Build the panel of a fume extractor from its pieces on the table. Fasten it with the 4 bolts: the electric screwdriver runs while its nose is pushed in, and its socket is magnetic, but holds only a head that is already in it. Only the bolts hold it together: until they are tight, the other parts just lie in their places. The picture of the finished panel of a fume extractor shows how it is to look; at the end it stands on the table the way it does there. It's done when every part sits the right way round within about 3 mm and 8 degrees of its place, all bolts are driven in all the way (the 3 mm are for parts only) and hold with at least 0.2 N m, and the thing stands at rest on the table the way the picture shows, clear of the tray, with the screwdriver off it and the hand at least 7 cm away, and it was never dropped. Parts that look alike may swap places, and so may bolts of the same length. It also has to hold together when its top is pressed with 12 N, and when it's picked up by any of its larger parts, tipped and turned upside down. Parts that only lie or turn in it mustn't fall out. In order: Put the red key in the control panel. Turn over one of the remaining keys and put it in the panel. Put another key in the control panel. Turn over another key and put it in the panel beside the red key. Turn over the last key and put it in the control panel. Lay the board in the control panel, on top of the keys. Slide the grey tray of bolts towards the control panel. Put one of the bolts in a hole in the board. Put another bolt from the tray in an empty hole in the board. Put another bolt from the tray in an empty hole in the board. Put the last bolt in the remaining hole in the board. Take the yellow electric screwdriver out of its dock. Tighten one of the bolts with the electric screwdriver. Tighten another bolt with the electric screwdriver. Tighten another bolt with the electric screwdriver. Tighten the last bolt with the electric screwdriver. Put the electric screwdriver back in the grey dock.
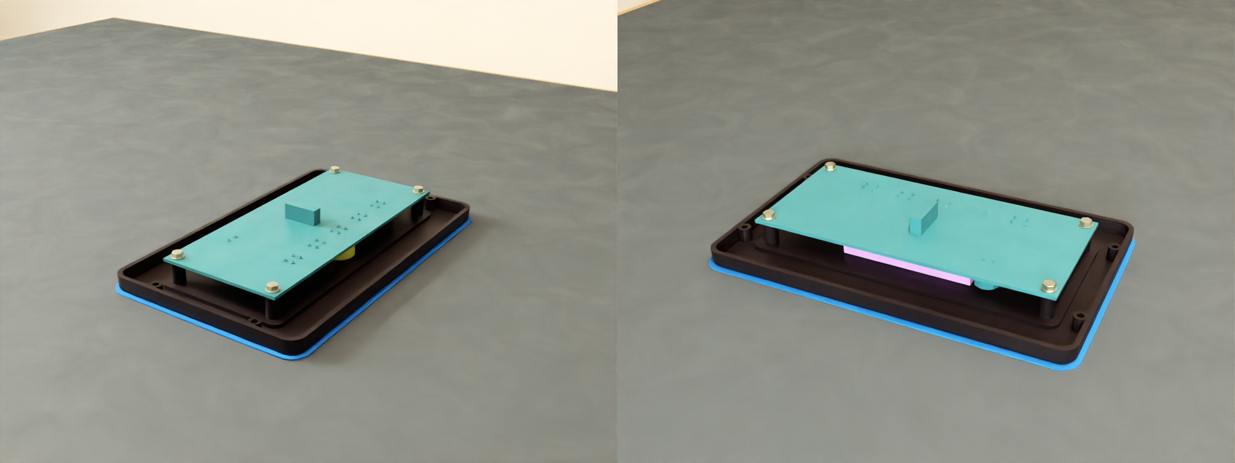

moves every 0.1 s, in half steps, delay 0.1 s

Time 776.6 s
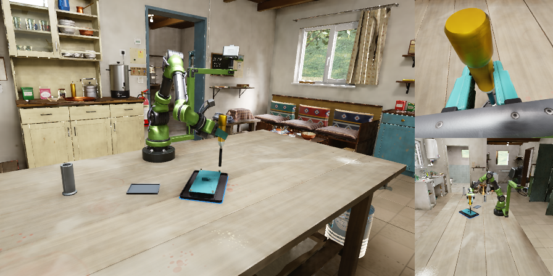C515 R520560502570548553560501420029e465484530

hold
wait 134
R500504500
R498510498
R498516498
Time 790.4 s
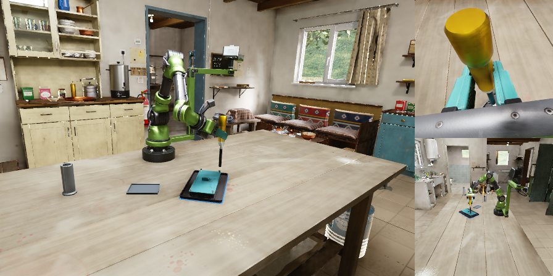C515 R520561502570548553561500420029e465484530

R498520500
R500516500
R502510500
R502506500
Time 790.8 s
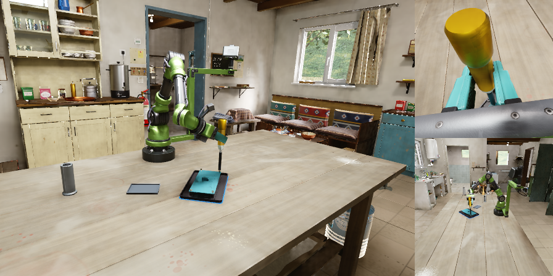C515 R520564502570548553561501420029e466486528

hold
R498502500
R498504500
hold
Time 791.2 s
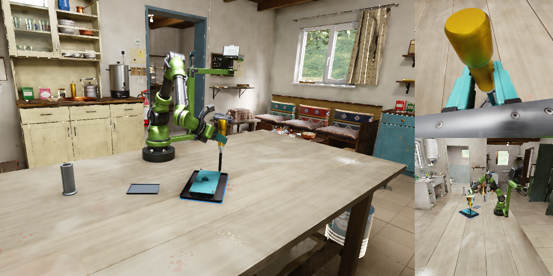C515 R520565501570548553561500420029e466486528

R500504498
hold
R500504500
hold
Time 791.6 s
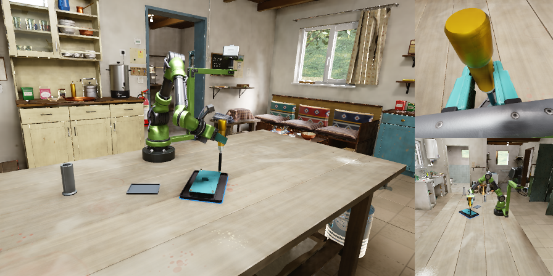C515 R520565501570548554561501420029e466486527

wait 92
R498506500
hold
R500506500
R500508500
hold
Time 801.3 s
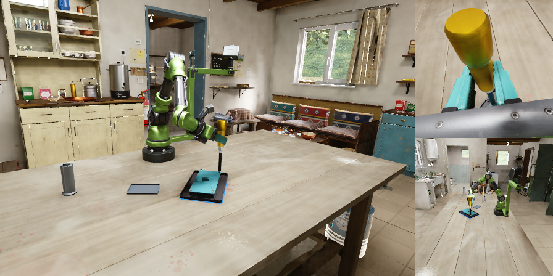C515 R520565501570547553560501420029e466486527

R500508502
R500508502
hold
R500506500
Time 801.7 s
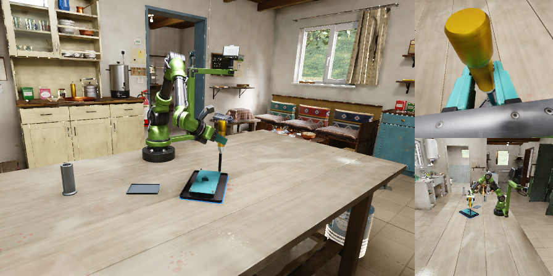C515 R520566501570548553560501420029e467487527

hold
R498506500
hold
hold
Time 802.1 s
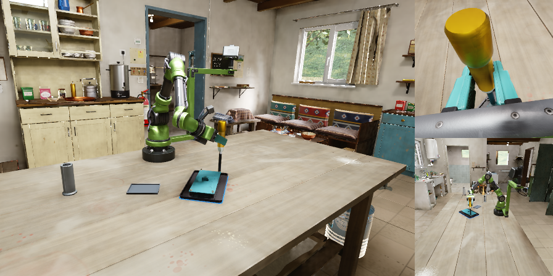C515 R520566501570547554560501420029e467487526

R500506502
hold
R500506502
hold
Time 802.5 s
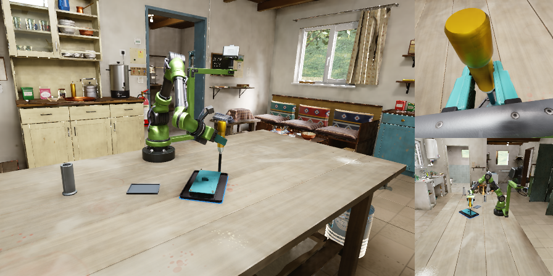C515 R520566501570547553560501420029e467487527

R498508502
hold
R500506500
hold
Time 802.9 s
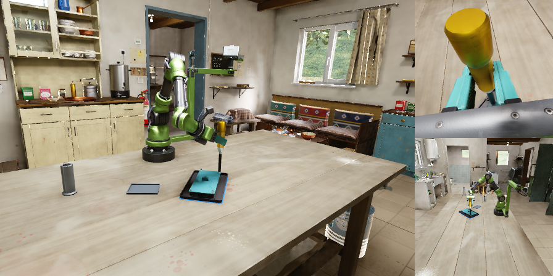C515 R520567501570547553560500420029e467487526

R500506500
R500508500
hold
R500508500
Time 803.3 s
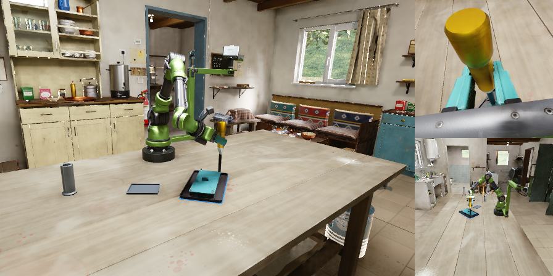C515 R520567501570547554560501420029e467487526

hold
hold
hold
hold
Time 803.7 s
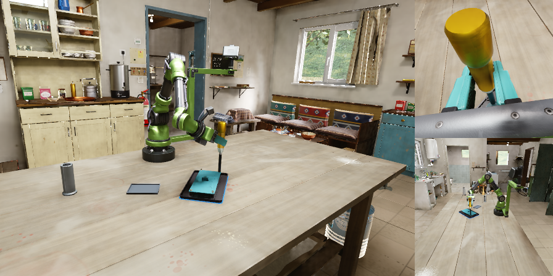C515 R520567501570547554560501420029e467487526

R500508500
hold
R500508502
R500508502
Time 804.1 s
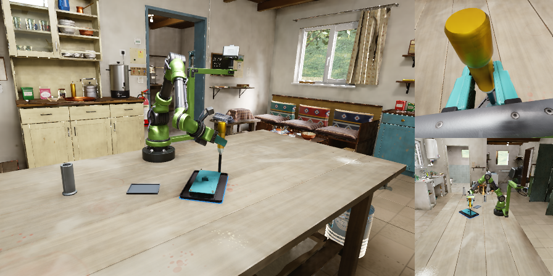C515 R520567501570547554560501420029e467487526

hold
R500508502
hold
R500508500
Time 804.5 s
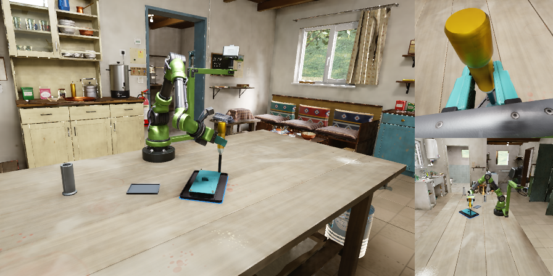C515 R520567501570547554561501420029e467487526

R500510500
R500510500
hold
R500512500
hold
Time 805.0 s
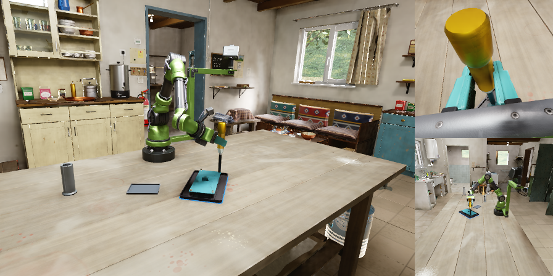C515 R520568501570547554560501420029e467487526

hold
hold
hold
hold
